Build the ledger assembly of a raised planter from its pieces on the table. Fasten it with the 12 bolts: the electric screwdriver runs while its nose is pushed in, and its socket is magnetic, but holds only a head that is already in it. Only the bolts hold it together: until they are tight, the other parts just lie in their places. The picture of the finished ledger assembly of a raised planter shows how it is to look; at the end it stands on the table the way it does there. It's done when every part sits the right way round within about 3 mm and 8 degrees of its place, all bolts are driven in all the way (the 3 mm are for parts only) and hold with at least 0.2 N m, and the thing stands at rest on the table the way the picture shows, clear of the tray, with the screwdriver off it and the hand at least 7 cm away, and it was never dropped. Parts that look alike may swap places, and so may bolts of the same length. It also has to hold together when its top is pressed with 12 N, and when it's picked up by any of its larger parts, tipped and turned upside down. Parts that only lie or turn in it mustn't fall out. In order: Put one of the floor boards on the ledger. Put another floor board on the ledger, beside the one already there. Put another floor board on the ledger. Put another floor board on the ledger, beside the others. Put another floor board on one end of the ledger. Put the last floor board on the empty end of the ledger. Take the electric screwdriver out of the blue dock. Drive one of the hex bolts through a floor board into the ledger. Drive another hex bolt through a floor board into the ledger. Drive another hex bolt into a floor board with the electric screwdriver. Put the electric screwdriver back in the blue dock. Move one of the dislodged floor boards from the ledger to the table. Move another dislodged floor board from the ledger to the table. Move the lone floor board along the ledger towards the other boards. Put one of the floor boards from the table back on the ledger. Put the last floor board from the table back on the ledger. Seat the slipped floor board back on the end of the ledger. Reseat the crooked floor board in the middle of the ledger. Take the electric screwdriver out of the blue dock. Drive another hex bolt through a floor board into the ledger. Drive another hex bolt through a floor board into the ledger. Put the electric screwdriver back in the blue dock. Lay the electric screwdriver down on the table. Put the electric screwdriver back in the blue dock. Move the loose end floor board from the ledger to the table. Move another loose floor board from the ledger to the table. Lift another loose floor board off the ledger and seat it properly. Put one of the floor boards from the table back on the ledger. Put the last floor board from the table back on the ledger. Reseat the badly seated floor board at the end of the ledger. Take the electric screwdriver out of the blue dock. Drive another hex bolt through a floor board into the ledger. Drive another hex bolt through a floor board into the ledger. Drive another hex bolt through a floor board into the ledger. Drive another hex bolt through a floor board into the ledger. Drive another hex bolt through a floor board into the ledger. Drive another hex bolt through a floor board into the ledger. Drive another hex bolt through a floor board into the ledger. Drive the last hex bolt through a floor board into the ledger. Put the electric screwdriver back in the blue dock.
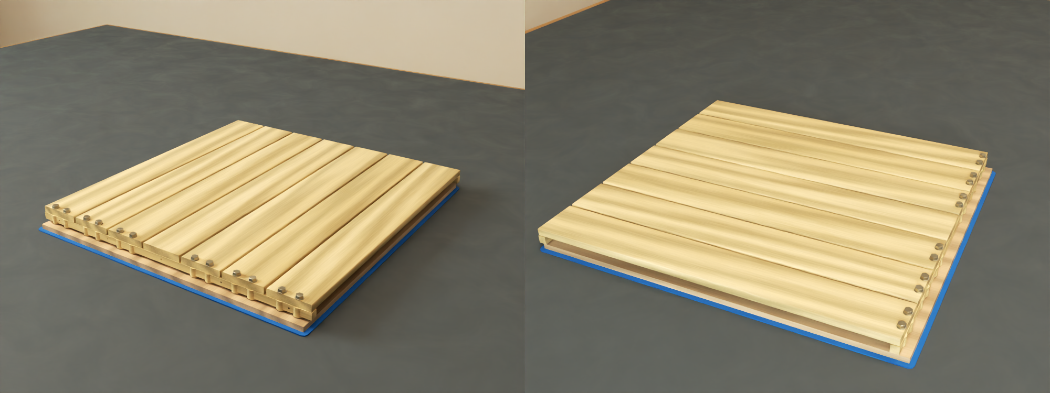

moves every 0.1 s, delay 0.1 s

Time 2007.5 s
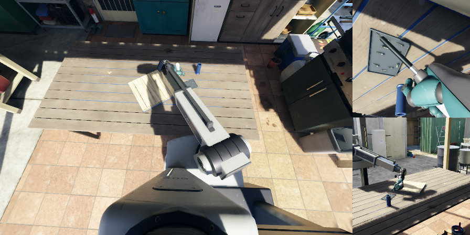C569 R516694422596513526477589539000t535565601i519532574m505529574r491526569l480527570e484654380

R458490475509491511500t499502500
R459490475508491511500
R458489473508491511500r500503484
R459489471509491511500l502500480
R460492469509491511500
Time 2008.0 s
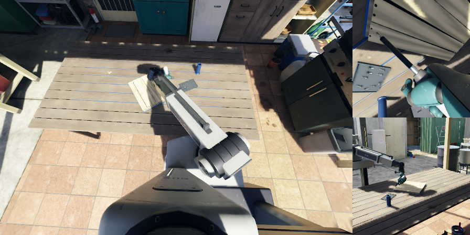C569 R492689407586525545454575547000t535565602i519532574m505529574r492526569l480527570e475646355

R461494467509491511500
R462495465509491511500
R465496465509491511500
R467498467509490511500
R471499471509490511500t499502498
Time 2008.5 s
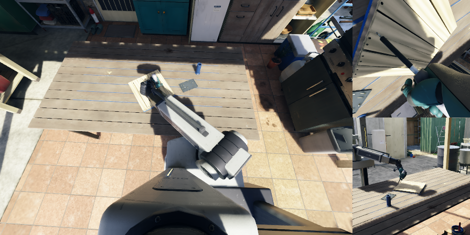C569 R471687389571531564432555549000t535565602i519532574m505529574r492526569l480527570e471645330

R476499475508491511500
R481500479507492510500
R486503484506494507500t499502499l503500480
R491503490504496505500
hold
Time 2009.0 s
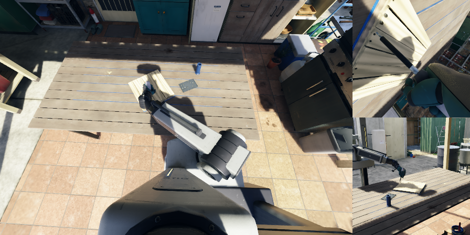C568 R457688385557531576419538545000t535565601i519532574m505529574r492526569l481527570e469649322

hold
hold
Rl502500480
Rr499502484
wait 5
Rt499503499
R502501502
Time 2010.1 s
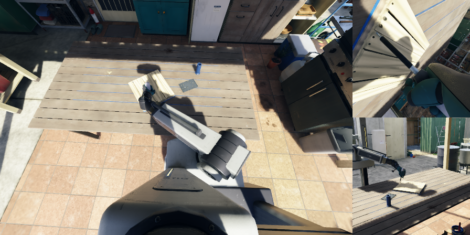C568 R457688385556531576419538545000t535565602i519532574m505529574r492526569l481527570e469649322

R503502504l502499480
R503503505
R504503505
R503503504
hold
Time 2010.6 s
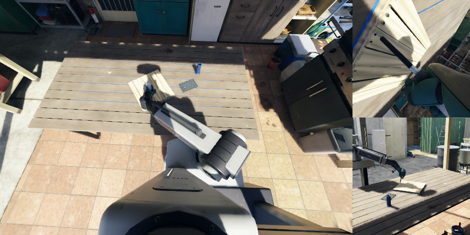C568 R458689387557531576419538545000t535565602i519532574m505529574r492526569l480527570e470651324

R500501502
Rl502500480
R501501501499500501500
R501501501
R501500501500500500500
